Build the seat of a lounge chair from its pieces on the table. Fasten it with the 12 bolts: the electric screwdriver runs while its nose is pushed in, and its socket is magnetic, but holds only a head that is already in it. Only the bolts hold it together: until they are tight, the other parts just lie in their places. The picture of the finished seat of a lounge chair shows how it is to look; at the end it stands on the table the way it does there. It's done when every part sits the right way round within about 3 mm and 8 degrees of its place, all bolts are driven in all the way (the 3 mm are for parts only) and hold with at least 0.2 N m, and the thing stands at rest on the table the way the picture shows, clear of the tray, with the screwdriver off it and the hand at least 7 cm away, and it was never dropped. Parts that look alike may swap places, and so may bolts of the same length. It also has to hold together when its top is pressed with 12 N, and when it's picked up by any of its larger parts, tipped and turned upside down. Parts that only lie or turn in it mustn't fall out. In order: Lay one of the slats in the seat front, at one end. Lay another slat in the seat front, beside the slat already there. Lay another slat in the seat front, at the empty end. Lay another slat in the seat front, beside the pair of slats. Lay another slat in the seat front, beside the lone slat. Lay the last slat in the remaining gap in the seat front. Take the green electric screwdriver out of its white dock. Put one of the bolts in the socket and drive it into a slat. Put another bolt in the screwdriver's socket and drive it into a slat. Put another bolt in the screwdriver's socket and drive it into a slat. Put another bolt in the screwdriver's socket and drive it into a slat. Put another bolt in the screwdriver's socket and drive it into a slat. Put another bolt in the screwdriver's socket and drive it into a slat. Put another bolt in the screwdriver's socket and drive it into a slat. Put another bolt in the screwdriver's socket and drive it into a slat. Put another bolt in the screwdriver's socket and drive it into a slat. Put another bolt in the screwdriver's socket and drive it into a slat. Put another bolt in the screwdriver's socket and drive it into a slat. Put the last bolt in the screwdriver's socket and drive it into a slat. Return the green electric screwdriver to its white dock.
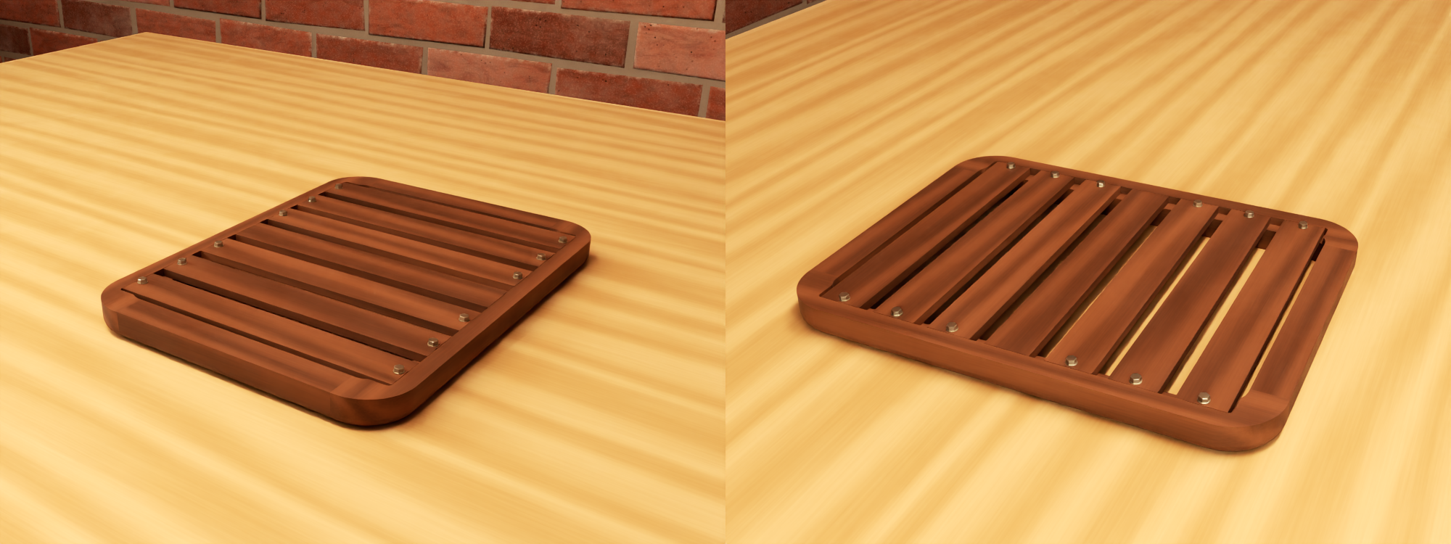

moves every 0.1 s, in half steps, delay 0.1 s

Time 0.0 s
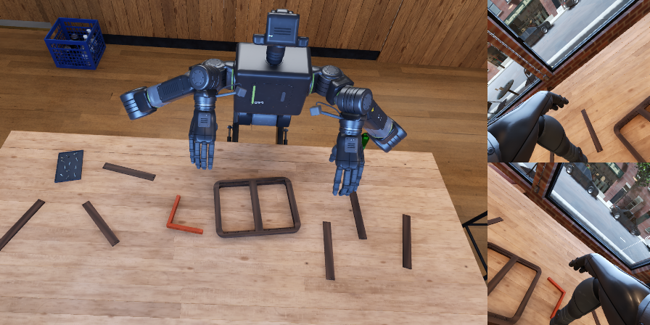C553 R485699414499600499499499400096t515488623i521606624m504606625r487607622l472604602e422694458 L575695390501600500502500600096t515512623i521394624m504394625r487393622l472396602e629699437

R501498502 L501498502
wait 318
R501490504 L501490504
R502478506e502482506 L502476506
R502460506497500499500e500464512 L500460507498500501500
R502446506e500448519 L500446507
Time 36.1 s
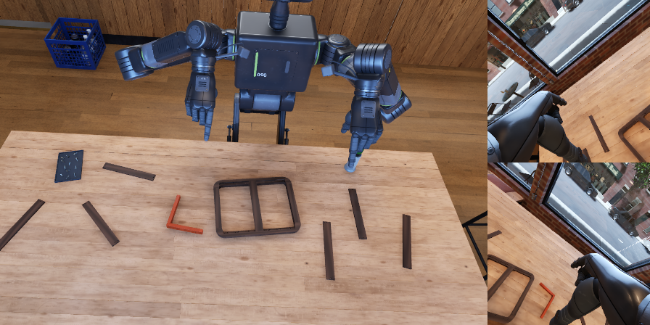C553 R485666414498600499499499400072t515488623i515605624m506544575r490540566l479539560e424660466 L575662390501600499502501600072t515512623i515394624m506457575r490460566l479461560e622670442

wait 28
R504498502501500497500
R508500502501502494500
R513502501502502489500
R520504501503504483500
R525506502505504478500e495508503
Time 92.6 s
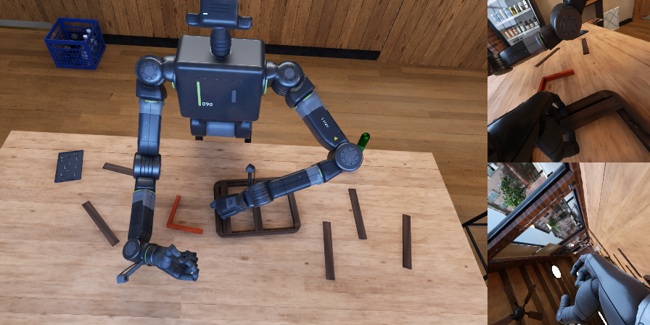C553 R471717333551414499573544447024t517520606i517575607m506543574r490540566l479539559e427740426 L498774407496597525599500515016t517475607i518433608m506455563r490457557l478458551e594712420

L488498500
Lm500501504r500501503l500501503e491496489
Lt500502500i499497500m500500504r500501503l501501503
L501498502t500504499i499495500m500500505r500501504l501501503
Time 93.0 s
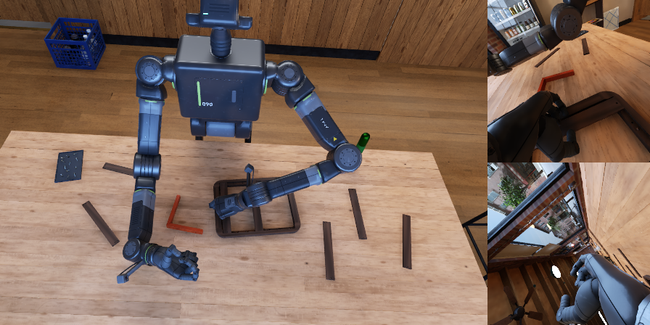C553 R471717333551414499573544448024t517520606i517575607m506543574r490540566l479539559e427740426 L497774407496597526599500514016t517475607i518432608m506456568r490459560l478460555e593711419

L502498503t500504499i499496500m500500504r500501504l500501503
L504494502t500502500m500500503r500500504l500500503
L502488503m500500502l500500502
L501478502t500499500
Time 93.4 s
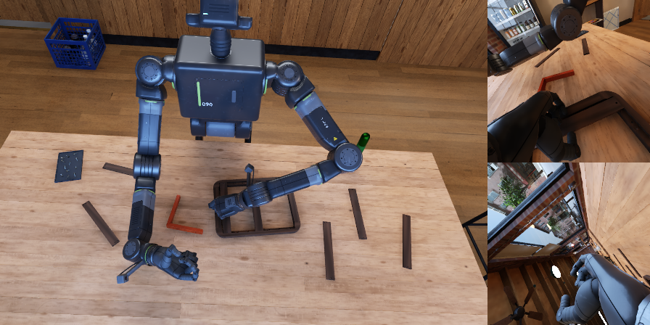C553 R471717333551414499573544447024t517520606i517575607m506543574r490540566l479539559e427740426 L497774407496597525599501514022t517479606i517428608m506456573r491460565l479461559e594711419

L500470500m500500501
L508468487
L519470474
L530470461
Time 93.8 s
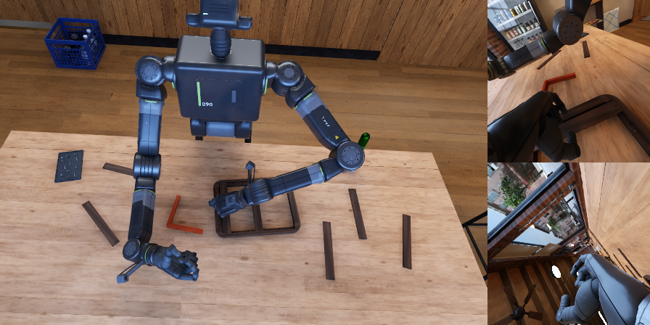C553 R471717333551414499573544447024t517520606i517575607m506543574r490540566l479539559e427740426 L498769406496597525599501514021t517478606i517428608m506456574r491459566l479461559e595708419

L534464454
L538460451500502500500
L538462451
L538462451
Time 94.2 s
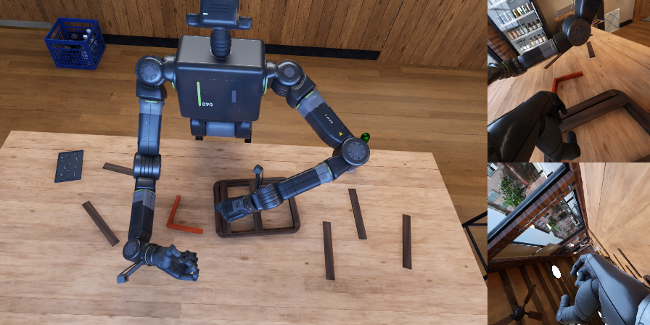C553 R471717333551414499573544447024t517520606i517575607m506543574r490540566l479539559e427740426 L505762396496597525599501514021t517478606i517428608m506456574r491459566l479461559e598704419

L534462454
L528468463
L524474470
L512486485
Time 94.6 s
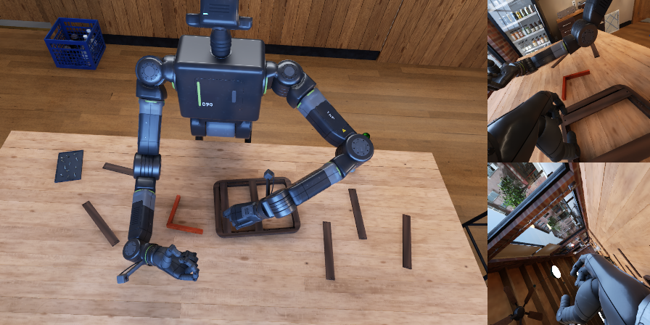C553 R471717333551414499573544447024t517520606i517575607m506543574r490540566l479539559e427740426 L512756387496597525599501514021t517478606i517428608m506456574r491459566l479461559e599701419

hold
L498498501
hold
hold
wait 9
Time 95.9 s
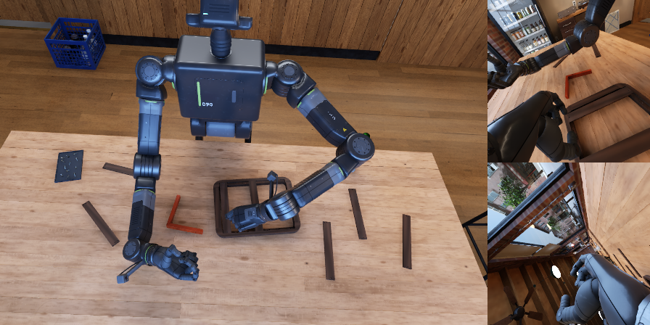C553 R471717333551414499573544447024t517520606i517575607m506543574r490540566l479539559e427740426 L513755386496597526599501514021t517478606i517428608m506456574r491459566l479461559e599701419

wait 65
R497498502501500502500t500501500i500499500
R481504510499502513500i500498500m500500499
R461512521496502527500t500504500i501495499m500500497r500500498l500501498
R438520533492502543500t500506499i501494498r500500497l500500497
R425524542492502553500t500499500i500501500m500500501r500500501l500500501e391496538
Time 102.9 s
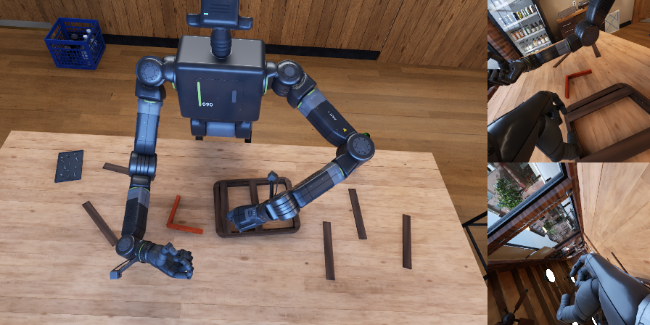C553 R466720337564424500564554446018t517523606i517570606m506544572r490541564l479539557e418742430 L513755386496597526599501514021t517478606i517428608m506456574r491459566l479461559e599701419

R417526545492502558500i499504501
R417528545492502560500
R419530544492502560500
R423528543491502559500
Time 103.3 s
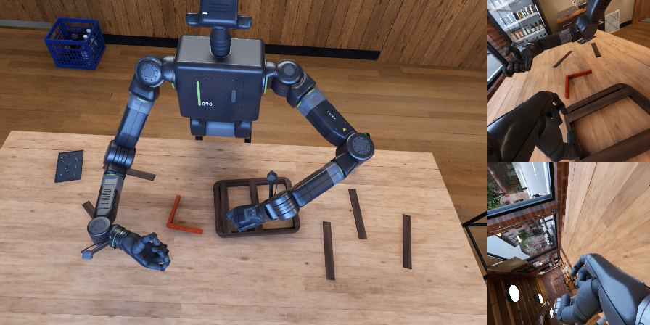C553 R451726345589455501537572442023t517520606i516573607m506544574r490540566l479539560e396738439 L513755386496597526599501514021t517478606i517428608m506456574r491459566l479461559e599701419

R425526542491502559500
R426522541492502560500
R428522543492502560500
R429522544491502559500
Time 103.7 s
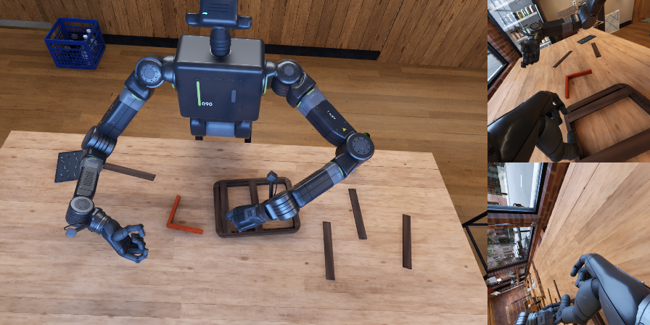C553 R438732354600494501505578437023t517520606i516574607m506544574r490541566l479539560e379730447 L513755386496597526599501514021t517478606i517428608m506456574r491459566l479461559e599701419

R430524546492502560500
R433522547492504560500
R434520546492504560500
R436520544491502559500
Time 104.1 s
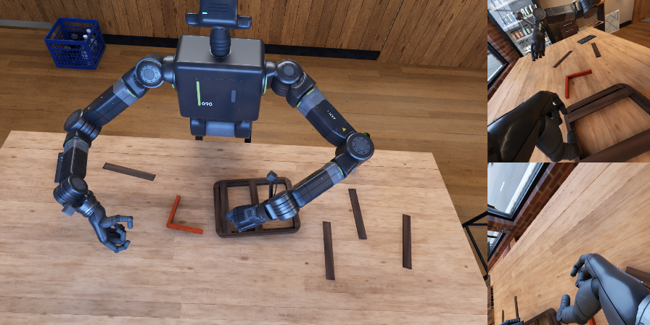C553 R424739363594535497472569434023t517520606i516574607m506544574r490541566l479539560e366719457 L512755386496597526599501514021t517478606i517428608m506456574r491459566l479461559e599701419

R437520546492502558500
R436522549493502559500
R436524549492502560500
R437526546492502560500
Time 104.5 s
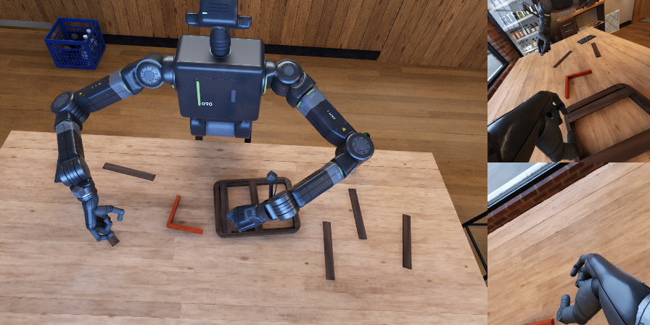C553 R411745372572569493447549431023t517520606i516574607m506544574r490541566l479539560e358707465 L512755386496597526599501514021t517478606i517428608m506456574r491459566l479461559e599701419

R438528543493502559500
R436532542493504559500
R438532543492504560500
R440534544492502560500
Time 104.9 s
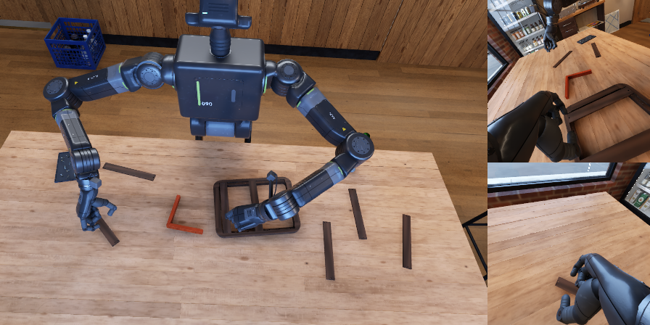C553 R398753380539591488431520431023t517520606i516574607m506544574r490541566l479539560e355699471 L512755386496597526599501514021t517478606i517428608m506456574r491459566l479461559e599701419

R450526537494502549500
R461520528495502537500
R477510515497502521500
hold
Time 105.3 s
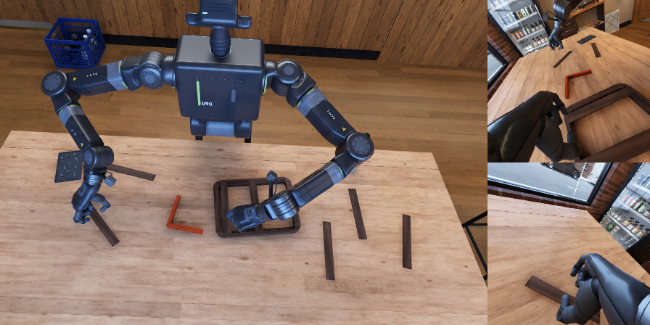C553 R389758386513598484427499431023t517520606i516574607m506544574r490541566l479539560e354696474 L512754386496597525599501514021t517478606i517428608m506456574r491459566l479461559e599701419

R500498500499500503500
hold
hold
hold
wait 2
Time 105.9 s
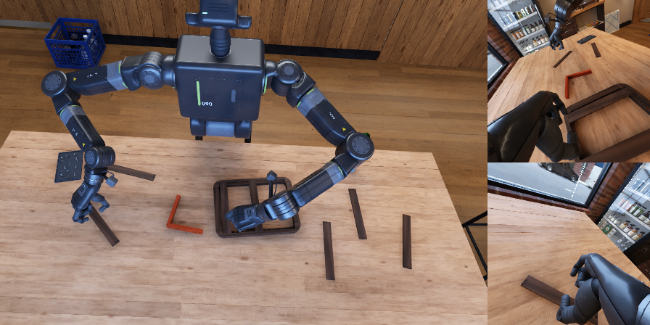C553 R389758386512598484427498431023t517520606i516574607m506544574r490541566l479539560e354697474 L512754386496597525599501514021t517478606i517428608m506456574r491459566l479461559e599701419

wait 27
R503508501
R503526501
R504548502502498499500
R505564504
R508566504
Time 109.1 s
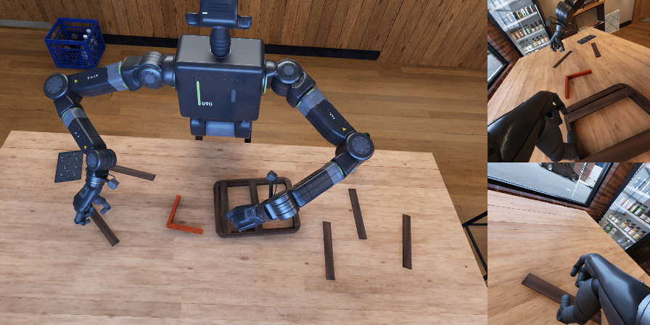C553 R389763386512598484428498431023t517520606i516574607m506544574r490541566l479539560e355700474 L512754386496597525599501514021t517478606i517428608m506456574r491459566l479461559e599701419

R505554504e511530498
R504538502499498503500
R503526501
R503518501500500500500
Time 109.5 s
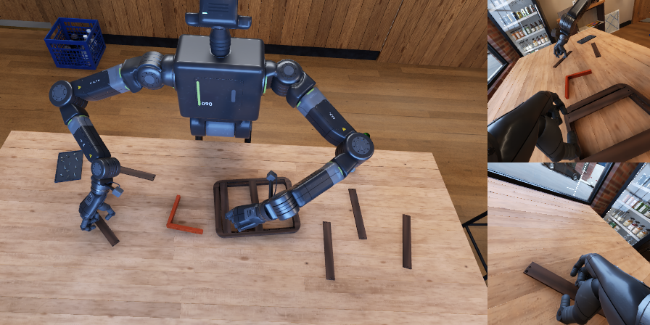C553 R390775386512598485429498430023t517520606i516574607m506544574r490541566l479539560e357707474 L512754386496597525599501514021t517478606i517428608m506456574r491459566l479461559e599701419

R501514502
R501508502
hold
hold
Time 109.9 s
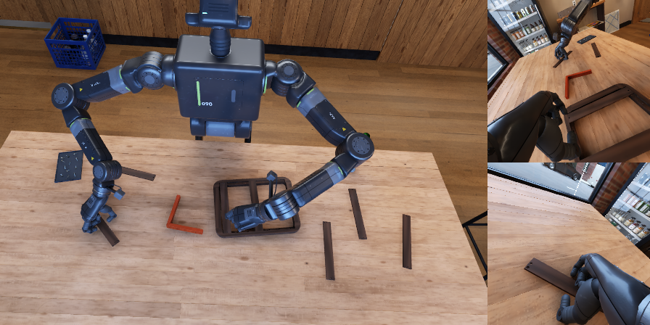C553 R390778386513598485428499430023t517520606i516574607m506544574r490541566l479539560e358708474 L512754386496597525599501514021t517478606i517428608m506456574r491459566l479461559e599701419

Rt500502500i500498500
Rt500504500i500496500
Rt501506500i501494500
Rt500504500
Ri500496500
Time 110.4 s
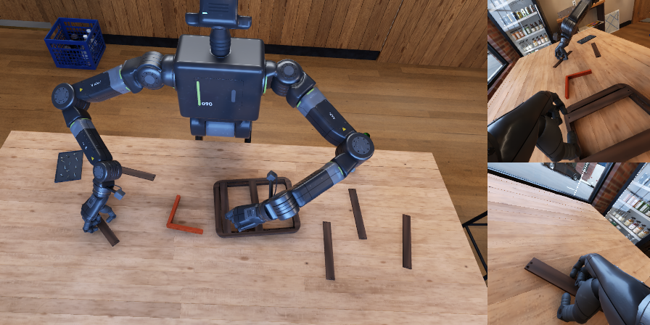C553 R390778386513598485428499430016t517525606i517569607m506544574r490541566l479539560e358708474 L512754386496597525599501514021t517478606i517428608m506456574r491459566l479461559e599701419

Ri500496500
Rt500502500
Rt500499500i500499500
Rt500501499i500498499m500500499r500500499l500500499
Rt501504499i501496498m500500497r500500497l500500497
Rt501505499i501495498
Rt500506499i501494498m500500497r500500497l501500497
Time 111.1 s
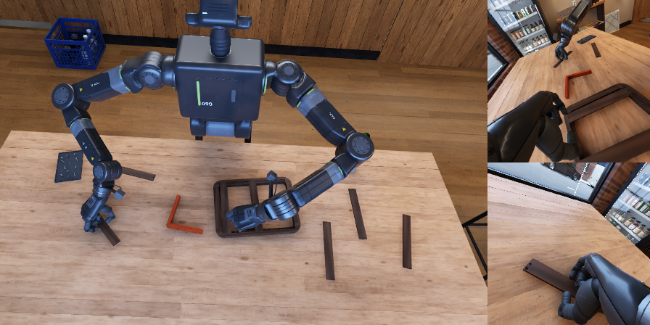C553 R390778386513598485428499430014t517526606i517566607m506544573r490541565l479539558e358708474 L512754386496597525599501514021t517478606i517428608m506456574r491459566l479461559e599701419

Rt500506498i501493498m500500497r500500497
Rm500500497l500500498
Rm500500497r500500497l500500498
Rm500500497l500500498
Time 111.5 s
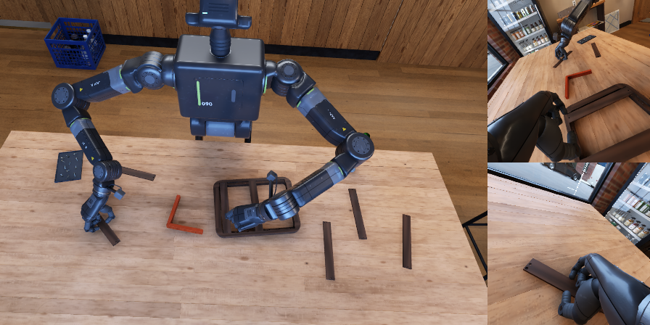C553 R390778386513598485428499430013t517527606i518566608m506544569r491540561l480539555e358708474 L512754386496597525599501514021t517478606i517428608m506456574r491459566l479461559e599701419

Rm500500497r499500497l500501498
Rm500500497
Rr500501498l500501499
Rm500501498l500501499
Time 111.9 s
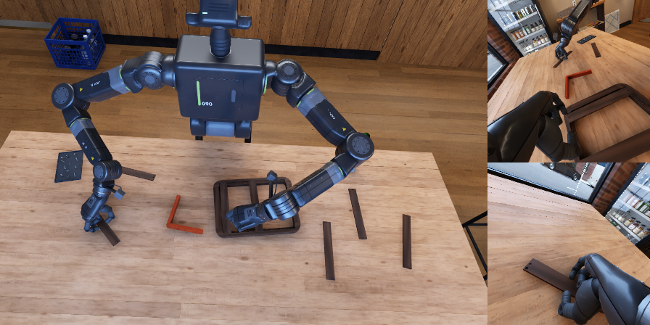C553 R390778386513598485428499430013t517527606i518566608m506544564r490540558l479540552e358708474 L512754386496597525599501514021t517478606i517428608m506456574r491459566l479461559e599701419

Rr500501499
Rr500501499l500501499
hold
Rr500501499
Rr499501499
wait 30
R500490500 L499494496503494501500t500503500i500498500
R501466502 L494480487508484502500
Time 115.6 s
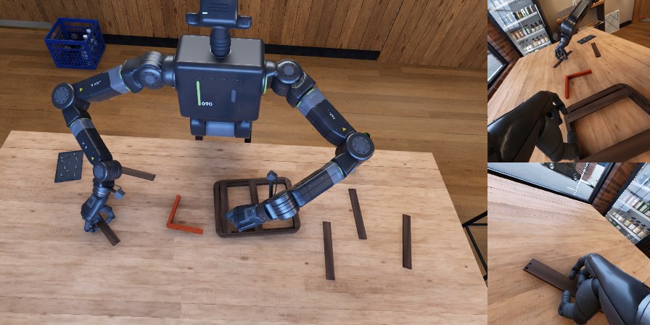C553 R390778387513598485428499430013t517527607i518566608m506545563r490543556l478542551e358708474 L512754386496596526599500515022t517479606i517427608m506456574r491459566l479461559e599701419

R504436499499500498500 L489462476514470503500e501482494
R508410497499500496500i501493497 L486446468518458505500
R514400493501500487500 L486440464520450506500
R530400480501502473500 L486438461523446506500
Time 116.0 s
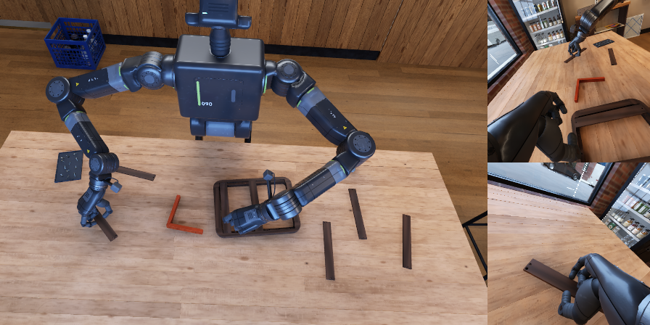C553 R391763386516598485428501430013t517527607i517566608m506545563r490543556l478542551e355699474 L509745381485593534592500540025t517481606i517426608m506456574r491459566l479461559e599697418

R545410470504504459500 L488438463523446506500
R556422461506504451500 L486440464523448506500
R560428456504504445500 L484440465523448506500e503468493
R562432457503504443500 L484438465523448506500
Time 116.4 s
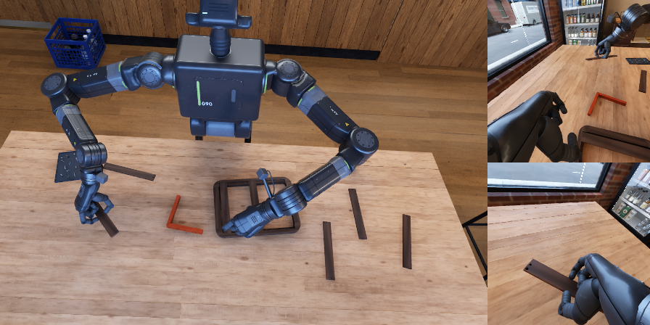C553 R402746379545588487430525433013t517527607i517566608m506545563r490543556l478542551e355698470 L504733373468586541572494569025t517481606i517426608m506456574r491459566l479461559e599692416

R564436458504504440500 L486436464523446506500
R566440459504504440500 L484434465523446506500
R570444457505504439500 L481434464523446506500
R572446457505504439500 L481434464523446506500
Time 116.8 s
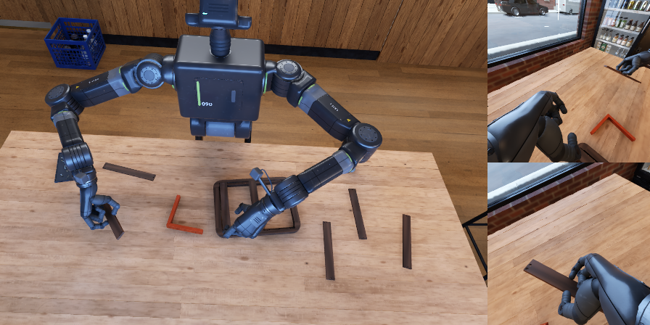C553 R415733370576564487445553436013t517527607i517566608m506545563r490543556l478542551e358706463 L499719366450577539543484589025t517481606i517426608m506456574r491459566l479461559e599685414

R574444459504506440500 L484434465523446506500e488454486
R573442462504506440500 L484436465523446506500
R573440462504506440500 L483438463522448507500
R571444458504506437500 L483440466523446506500
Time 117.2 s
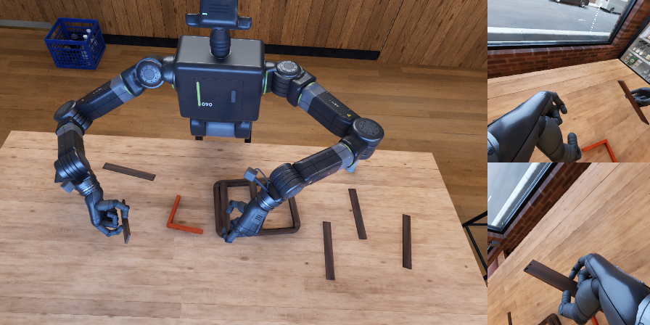C553 R429720361595528485469573439013t517527607i517566608m506545563r490543556l478542551e365716454 L495707357434569529511470595025t517481606i517426608m506456574r491459566l479461559e596677411

R571448458504506440500 L482438469523446506500
R572448457504504440500 L480436470523446506500
R576446460504504440500 L479436468523446506500
R577446461504506440500 L479436468523448506500e455446479
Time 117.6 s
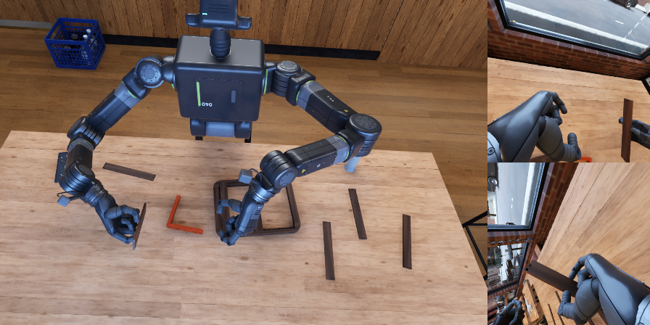C553 R441710353598493483496581442013t517527607i517566608m506545563r490543556l478542551e373724448 L491696350425564516482457588025t517481606i517426608m506456574r491459566l479461559e591671409

R577442464504506440500 L478438467523448506500
R575440465504506440500 L475442469523446506500
R575438465505506439500 L465454473522448505500
R576440462505506439500 L450474478518456505500
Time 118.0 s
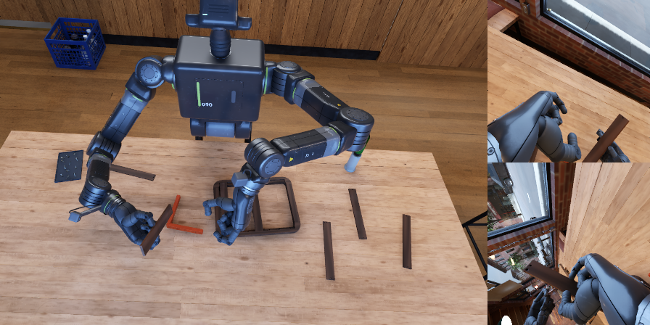C553 R456697344584451478531577444013t517527606i517566608m506545563r490543556l478542551e392736439 L485683341420559495453441565025t517481606i517426608m506456574r491459566l479461559e578658403

R574446463504506445500 L442498485514468503500
R563460473505504456500 L453514495
R547472484502502470500 L469520501503494501500
R524484496500502486500 L483516504
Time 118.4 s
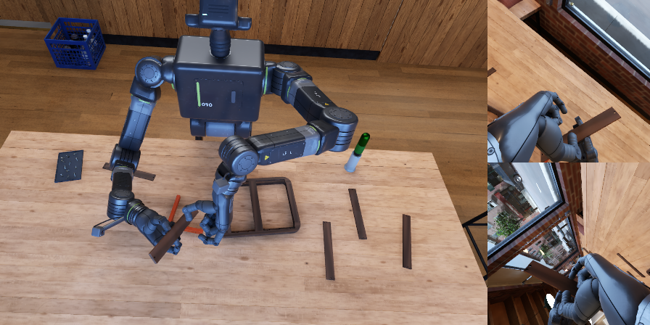C553 R467688338564428475552565445013t517527606i517566608m506545563r490543556l478542551e408741433 L475685339420559488445436554025t517481606i517426608m506456574r491459566l479461559e568657400

L491508504
L495502503
R499498503500500500500 L495502503
hold
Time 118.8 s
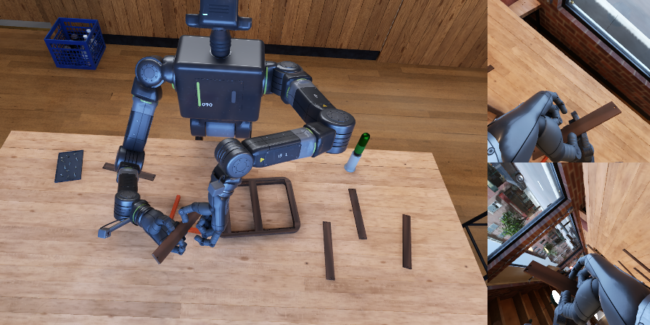C553 R468687338562426474553564444013t517527606i517566608m506545563r490543556l478542551e410742433 L474686339420559488445436554025t517481606i517426608m506456574r491459566l479461559e567658400

hold
R501498502
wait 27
Rt500505498
hold
hold
hold
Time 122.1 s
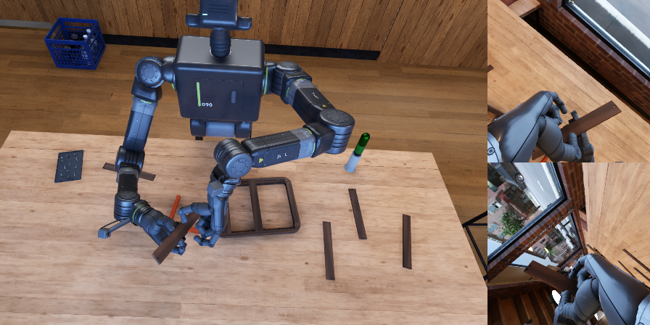C553 R468687338562426474553564444013t517527607i517566608m506545563r490543556l478542551e410742433 L474687339420559488445436554025t517481606i517426608m506456574r491459566l479461559e567658399

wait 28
L497500502498498501500e498494501
L483510507495494503500
L472518509492492505500
L472520509
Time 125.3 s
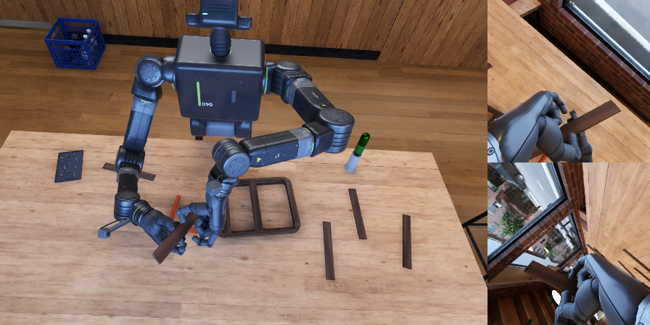C553 R468687338562426474553564444013t517527607i517566608m506545563r490543556l478542551e410742433 L471689339419557484444437554025t517481606i517426608m506456574r491459566l479461559e566657399

L482512505
L491508504
L495506503
hold
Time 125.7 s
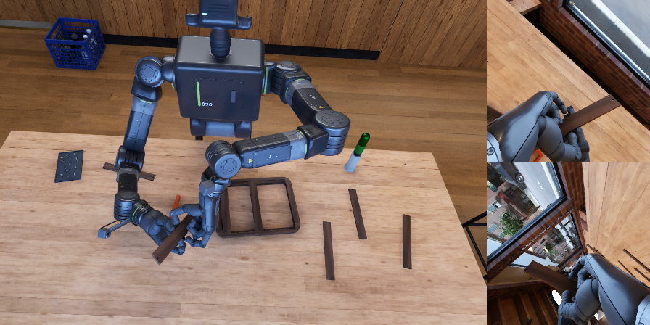C553 R468687338562426474553564444013t517527607i517566608m506545563r490543556l478542551e410742433 L468691340419556482444437554025t517481606i517426608m506456574r491459566l479461559e564658399

hold
Lt500499500i500501500
Lt500495500i500505500
hold
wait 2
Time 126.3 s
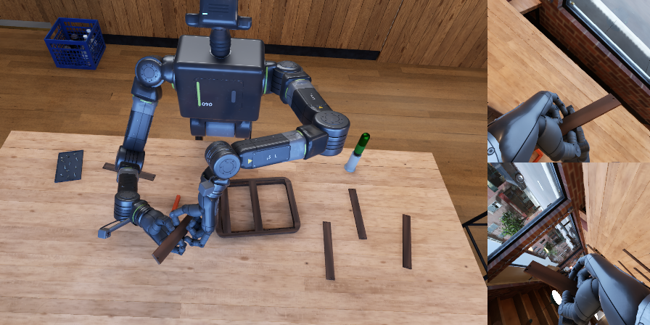C553 R468687338562426474553564444013t517527607i517566608m506545563r490543556l478542551e410742433 L468691340419556482444437554018t517477606i517431608m506456574r491459566l479461559e564659399

Lt500501499i501502499
Lt500498499i501504498m500500498r499500498l500500498
Lt500497499i501505498m500500497r499500497
Lt500495499i500505499m500500497r500500497l501500497
Lm500500497r500500497
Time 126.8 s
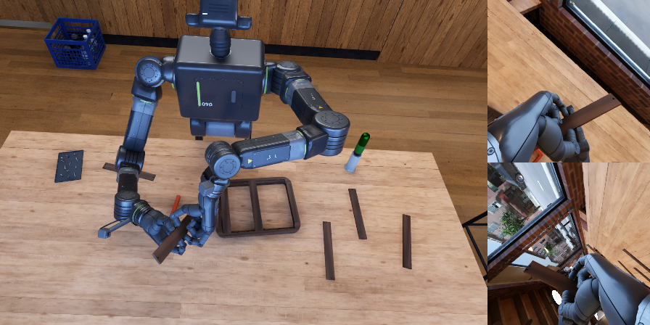C553 R468687338562426474553564444013t517527607i517566608m506545563r490543556l478542551e410742433 L468691340419556482444437554014t517475606i518434606m506456571r490460563l479461557e564659399

Lt501496499i501505499m500500497r500500497l501499498
Lt501495499i501506499m500500497r500500497l500500498
Lt500495498i501507498m500500497r500500497l500500498
Lm500500497l500500498
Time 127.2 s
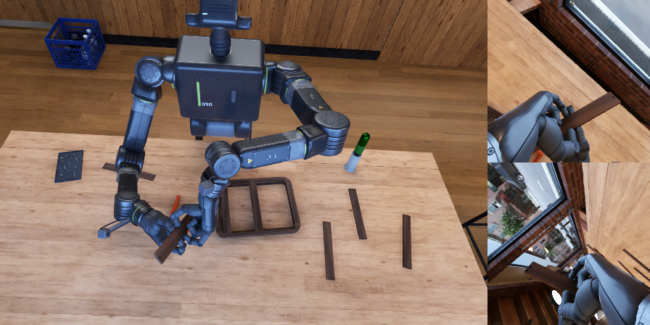C553 R468687338562426474553564444013t517527607i517566608m506545563r490543556l478542551e410742433 L468691340419556482444437554014t517474607i518435607m506456567r490460560l479460554e564659399

Lm500500497r500499497l500499498
Lm500500497l500499498
Lm500499498
Lm500499498r500499499l500499499
Lm500499499
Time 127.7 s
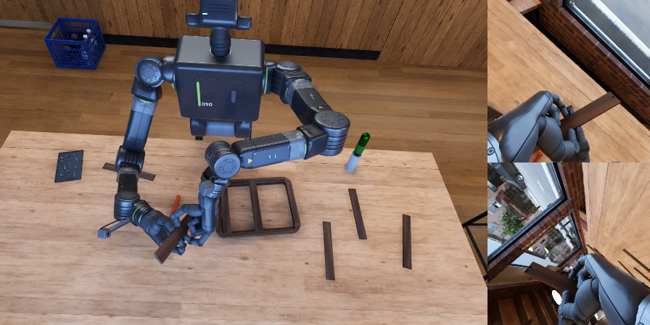C553 R468687338562426474553564444013t517527607i517566608m506545563r490543556l478542551e410742433 L468691340419556482444437554014t517474607i517434608m506455563r490458557l478459551e564658399

Lr500499499
Rt499505498 Lr499499499
hold
hold
hold
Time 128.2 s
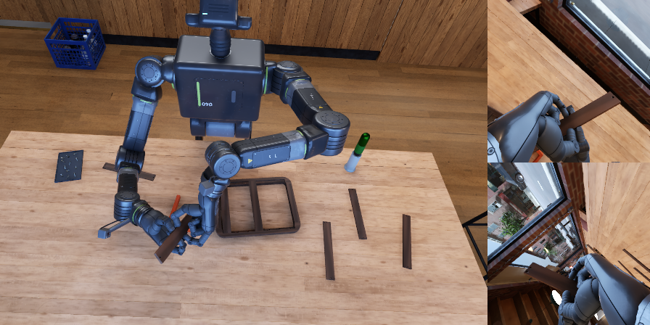C553 R468687338562426474553564444013t517527607i517566608m506545563r490543556l478542551e410742433 L468691340419556482444437554014t517474607i517434608m506455563r490457556l478458551e564658399

hold
Rt500503499i501495498
Rt500501500i500499500
Rt500499500i500501500
Rt500498500i500502500
Rt500497500i500502500
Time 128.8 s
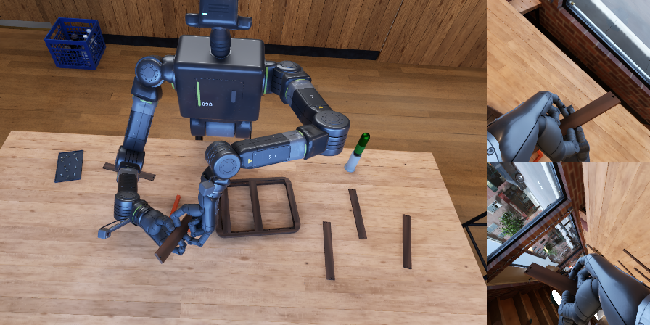C553 R468687338562426474553564444015t517526607i517567608m506545563r490543556l478542551e410742433 L468691340419556482444437554014t517474607i517434608m506455563r490457556l478458551e564659399

Rt499497500i499503500
Rt499494500i499507499m500499503r500499502l500499501
Rm500500506r501497503l501497503
Rm500500506r500498506l500498505
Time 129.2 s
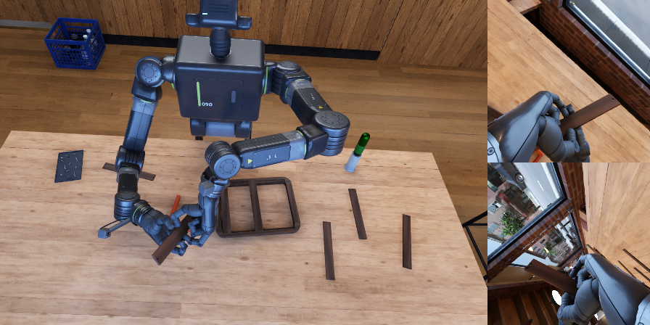C553 R468687338562426474553564444024t516520607i516574607m506544566r490541558l478540552e410742433 L468691340419556482444437554014t517473607i517434608m506455563r490457556l478458551e564659399

Ri500501500m500500506r500499504
R497502502m500499505l500500502
R489510505m500499504r500500502l501500502
R479520504
